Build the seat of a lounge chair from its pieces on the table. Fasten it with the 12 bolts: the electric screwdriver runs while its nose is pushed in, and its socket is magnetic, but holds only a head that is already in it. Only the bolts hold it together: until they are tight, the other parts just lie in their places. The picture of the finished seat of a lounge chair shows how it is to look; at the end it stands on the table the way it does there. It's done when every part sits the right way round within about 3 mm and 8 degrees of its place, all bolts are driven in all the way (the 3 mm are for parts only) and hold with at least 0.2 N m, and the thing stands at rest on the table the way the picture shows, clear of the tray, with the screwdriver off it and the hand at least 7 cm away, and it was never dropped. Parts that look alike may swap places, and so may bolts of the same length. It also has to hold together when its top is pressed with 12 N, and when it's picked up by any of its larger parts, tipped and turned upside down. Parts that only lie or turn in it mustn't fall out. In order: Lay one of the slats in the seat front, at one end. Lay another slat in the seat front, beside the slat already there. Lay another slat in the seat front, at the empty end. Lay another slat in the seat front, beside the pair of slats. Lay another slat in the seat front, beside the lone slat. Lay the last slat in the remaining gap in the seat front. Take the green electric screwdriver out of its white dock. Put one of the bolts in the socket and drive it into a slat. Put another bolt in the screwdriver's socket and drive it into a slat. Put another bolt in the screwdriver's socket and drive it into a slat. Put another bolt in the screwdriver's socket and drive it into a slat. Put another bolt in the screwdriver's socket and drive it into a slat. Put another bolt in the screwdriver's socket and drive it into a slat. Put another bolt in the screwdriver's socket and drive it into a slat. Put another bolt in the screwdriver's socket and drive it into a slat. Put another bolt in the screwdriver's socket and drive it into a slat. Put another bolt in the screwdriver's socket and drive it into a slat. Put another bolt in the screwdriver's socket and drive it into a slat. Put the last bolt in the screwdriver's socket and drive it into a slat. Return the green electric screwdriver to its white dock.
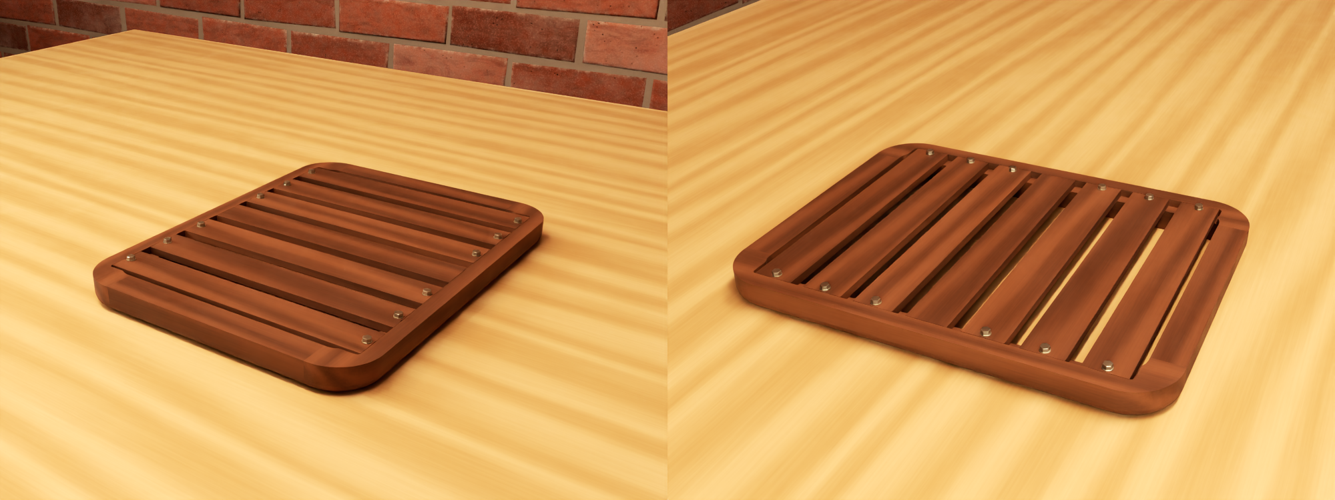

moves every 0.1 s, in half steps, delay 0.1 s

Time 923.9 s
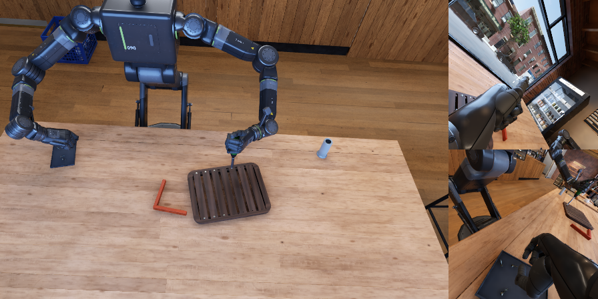C553 R343768457497598519597499522004t518533606i518561608m506543574r490540566l479539560e305717511 L506721436400492503502514599000t565405579i521464570m505468567r489472561l472461573e554700526

L501492504
L499492503
hold
L498498501
L498498501499500498500
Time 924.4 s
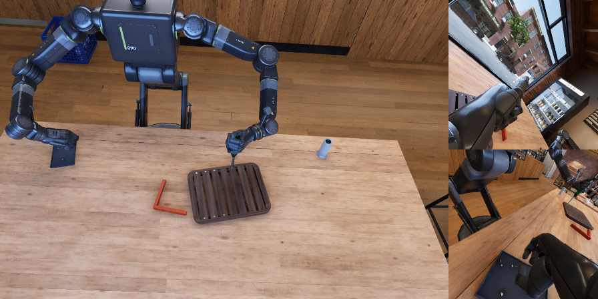C553 R343768457497598519597499522004t518533606i518561608m506543574r490540566l479539560e305717511 L507720436400491503502514599000t565405579i521465570m505468567r489472561l472461573e554700526

hold
hold
L497496502
L497498502
